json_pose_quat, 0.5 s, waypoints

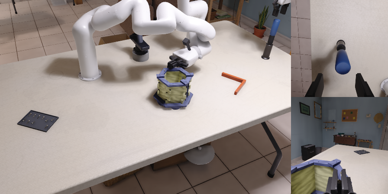R 362 8 912, 34 -94 4, -94 -34 4, 6. L 305 697 1045, 0 0 -100, 10 -99 0, 56. Camera 1307 -566 1572, -72 33 -62, 42 91 0
{"right": {"position": [0.362, 0.008, 0.912], "rotation": [0.428, 0.574, -0.385, 0.582], "gripper": 0.006}, "left": {"position": [0.305, 0.697, 1.045], "rotation": [0.000, -0.999, -0.051, 0.000], "gripper": 0.056}}

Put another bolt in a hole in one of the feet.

{"right": {"gripper": 0.021}}
